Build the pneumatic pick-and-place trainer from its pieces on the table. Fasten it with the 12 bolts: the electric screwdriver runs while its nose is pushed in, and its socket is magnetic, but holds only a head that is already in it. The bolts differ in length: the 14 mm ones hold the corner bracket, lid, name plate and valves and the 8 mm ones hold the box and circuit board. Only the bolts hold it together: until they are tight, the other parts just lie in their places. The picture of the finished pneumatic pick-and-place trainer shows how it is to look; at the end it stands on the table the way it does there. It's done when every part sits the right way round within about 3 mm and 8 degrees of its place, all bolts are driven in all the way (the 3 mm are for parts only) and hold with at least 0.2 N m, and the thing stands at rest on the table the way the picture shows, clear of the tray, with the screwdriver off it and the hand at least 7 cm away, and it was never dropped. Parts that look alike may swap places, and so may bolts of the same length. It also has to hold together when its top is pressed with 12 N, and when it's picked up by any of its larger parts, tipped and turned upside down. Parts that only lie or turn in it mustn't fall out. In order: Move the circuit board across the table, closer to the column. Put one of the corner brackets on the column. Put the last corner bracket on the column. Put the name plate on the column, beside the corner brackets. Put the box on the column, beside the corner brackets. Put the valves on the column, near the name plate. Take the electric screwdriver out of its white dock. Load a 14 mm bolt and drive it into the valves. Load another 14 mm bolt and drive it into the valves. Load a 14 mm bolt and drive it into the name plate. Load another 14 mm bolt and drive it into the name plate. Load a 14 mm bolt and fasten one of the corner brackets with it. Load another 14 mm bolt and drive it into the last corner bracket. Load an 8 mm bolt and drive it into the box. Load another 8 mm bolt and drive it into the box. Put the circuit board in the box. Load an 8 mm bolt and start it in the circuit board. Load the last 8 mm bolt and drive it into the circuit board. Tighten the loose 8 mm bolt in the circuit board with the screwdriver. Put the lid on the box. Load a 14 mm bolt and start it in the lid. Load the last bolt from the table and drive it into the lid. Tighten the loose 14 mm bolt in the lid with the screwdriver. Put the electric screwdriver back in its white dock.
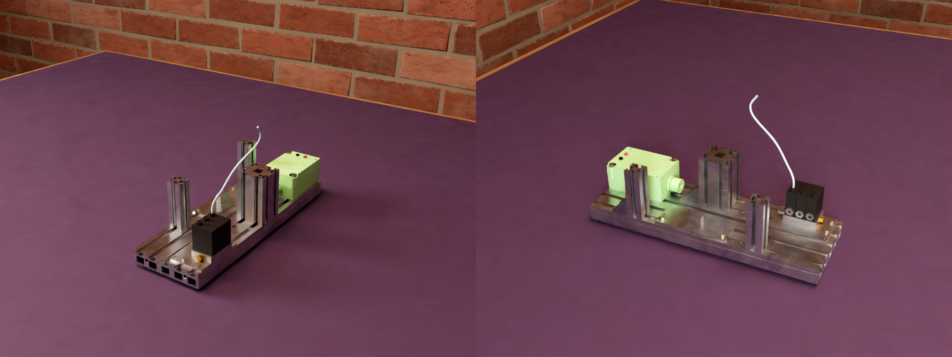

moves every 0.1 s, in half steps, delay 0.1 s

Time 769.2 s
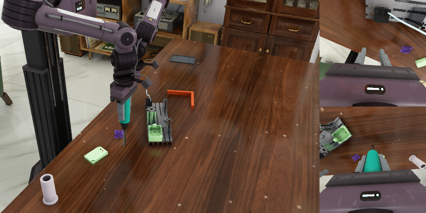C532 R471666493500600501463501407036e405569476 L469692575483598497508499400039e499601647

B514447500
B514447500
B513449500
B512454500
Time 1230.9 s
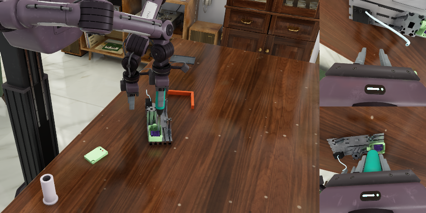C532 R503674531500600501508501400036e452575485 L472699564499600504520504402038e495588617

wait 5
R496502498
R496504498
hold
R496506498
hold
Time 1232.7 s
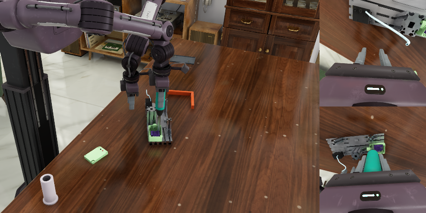C532 R503675531500600501508501400036e453575486 L472699564499600504520504402038e495588617

hold
R497508497
hold
R497508500
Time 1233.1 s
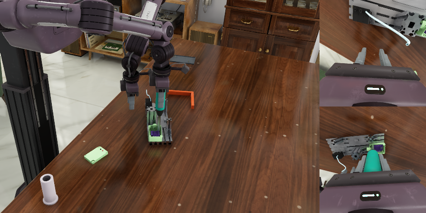C532 R503675531500600501508501400036e453575486 L472699564499600504520504402038e495588617

R497508500
hold
hold
hold
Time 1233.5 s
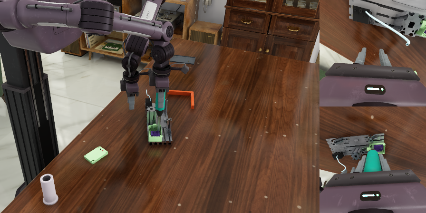C532 R503675531500600501508501400036e453575486 L472699564499600504520504402038e495589617

hold
R497506497
hold
hold
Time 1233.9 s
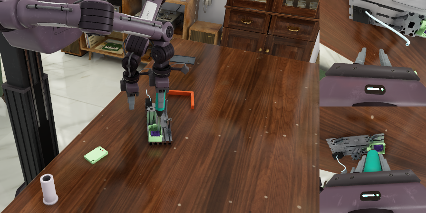C532 R503675531500600501508501400036e453575486 L472699564499600504520504402038e495589617

hold
hold
hold
hold
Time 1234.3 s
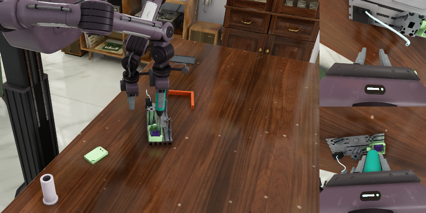C532 R503676531500600501508501400036e453576486 L472699564499600504520504402038e495588617

hold
hold
R497506500
R497508500
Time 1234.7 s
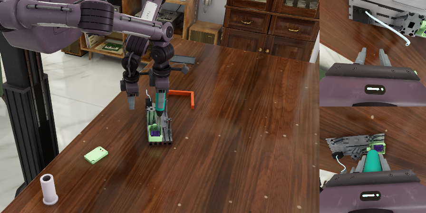C532 R503676531500600501509501400036e453576485 L472699564499600504520504402038e495588617

hold
hold
hold
hold
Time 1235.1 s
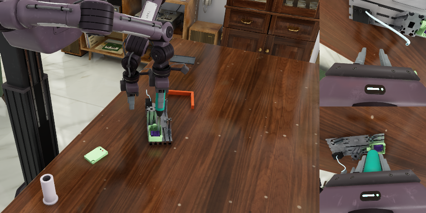C532 R503676531500600501508501400036e453576486 L472699564499600504520504402038e495588617

hold
hold
hold
hold
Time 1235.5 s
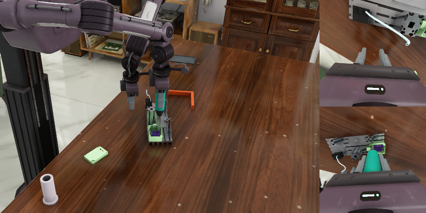C532 R503676531500600501508501400036e453576486 L472699564499600504520504402038e495588617

hold
hold
hold
hold
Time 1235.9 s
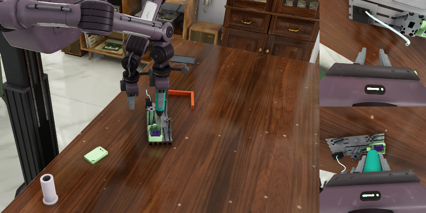C532 R503676531500600501508501400036e453576486 L472699564499600504520504402038e495588617

hold
hold
hold
hold
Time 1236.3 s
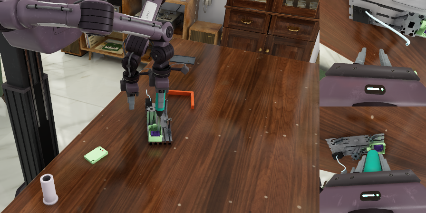C532 R503676531500600501508501400036e453576486 L472699564499600504520504402038e495588617

hold
hold
hold
hold
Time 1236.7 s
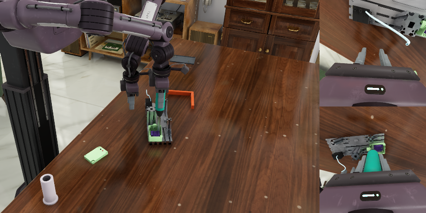C532 R503676531500600501508501400036e453576486 L472699564499600504520504402038e495588617

hold
hold
hold
hold
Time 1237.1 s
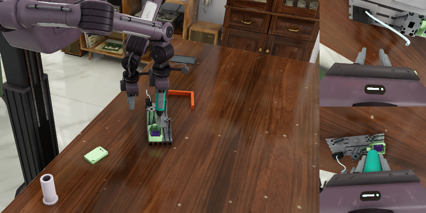C532 R503676531500600501508501400036e453576486 L472699564499600504520504402038e495588617

hold
hold
hold
hold
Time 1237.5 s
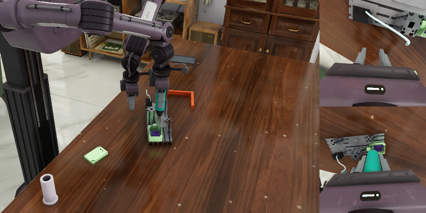C532 R503676531500600501508501400036e453576486 L472699564499600504520504402038e495588617

hold
hold
hold
hold
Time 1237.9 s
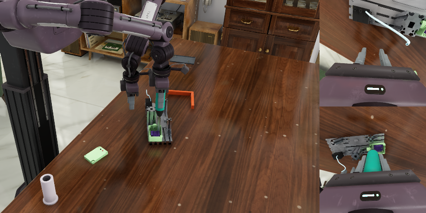C532 R503676531500600501508501400036e453576486 L472699564499600504520504402038e495588617

hold
hold
hold
hold
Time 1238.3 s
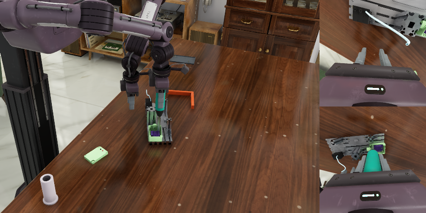C532 R503676531500600501508501400036e453576486 L472699564499600504520504402038e495588617

hold
hold
hold
hold
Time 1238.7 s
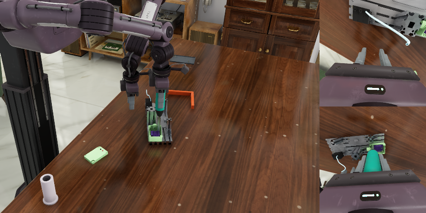C532 R503676531500600501508501400036e453576486 L472699564499600504520504402038e495588617

hold
hold
hold
hold
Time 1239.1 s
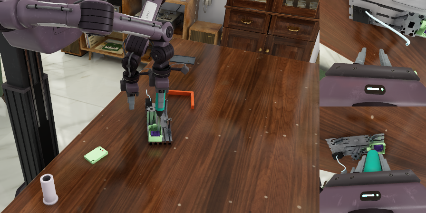C532 R503676531500600501508501400036e453576486 L472699564499600504520504402038e495588617

hold
hold
hold
hold
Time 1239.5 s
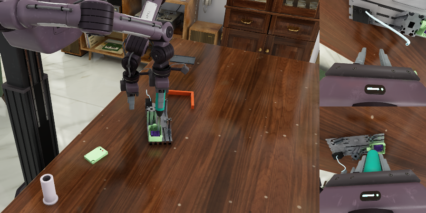C532 R503676531500600501508501400036e453576486 L472699564499600504520504402038e495588617

hold
hold
hold
hold
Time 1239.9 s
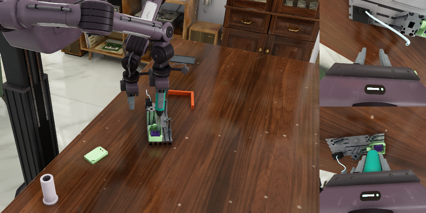C532 R503676531500600501508501400036e453576486 L472699564499600504520504402038e495588617

hold
hold
hold
hold
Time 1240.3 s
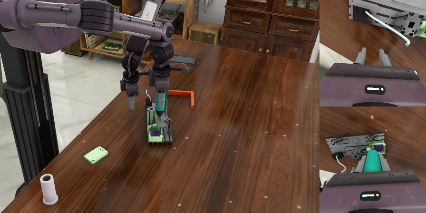C532 R503676531500600501508501400036e453576486 L472699564499600504520504402038e495588617

hold
R497506500
R497496500
R497486497
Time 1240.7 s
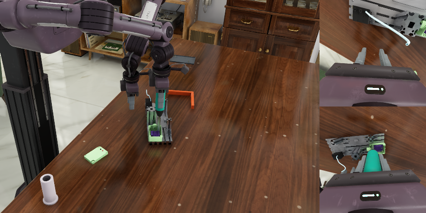C532 R503676531500600501508501400036e453576486 L472699564499600504520504402038e495588617

R496476495
R494466490
R485466479
R475476468
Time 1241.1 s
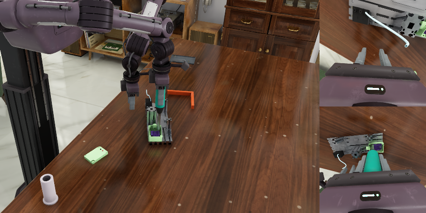C532 R503671530500600501508501400036e452573484 L472699564499600504520504402038e495588618

R475488461e486486465 L496500498502498499500
R478496459
R480502464 L499500498500500500500
R484506472 L498498501
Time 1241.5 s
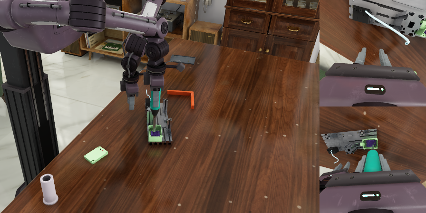C532 R498669521500600501508501400036e448570475 L472699563499600505521505402038e495589617

R488510486
R495512497
R497508500
hold
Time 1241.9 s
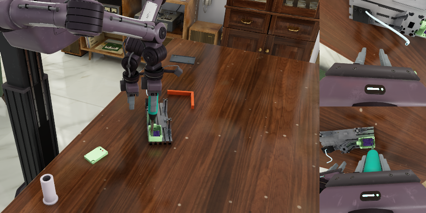C532 R496672519500600501509501400036e447571472 L472699564499600505521505402038e495588617

hold
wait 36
R497498500
R497500500
R497502500
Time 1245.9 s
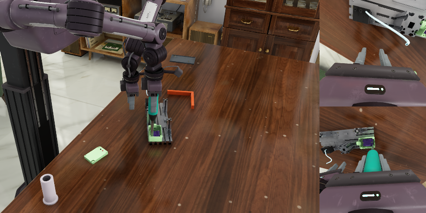C532 R496673519500600501508501400036e447571472 L472699564499600505521505402038e495589617

R496504498
R496504498
R496502498
R497502500
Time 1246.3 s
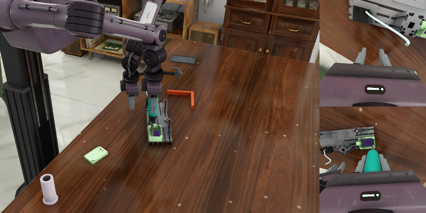C532 R496674519500600501508501400036e447572472 L472699564499600505521505402038e495589617

R497506500
R497506500
hold
R497504500
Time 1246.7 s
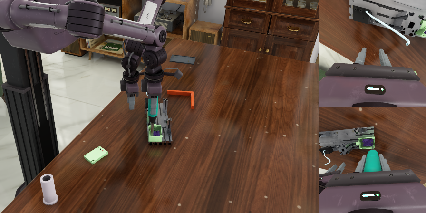C532 R496674519500600501508501400036e448573472 L472699564499600505521505402038e495589617

R497506500
R496506498
hold
R495506497
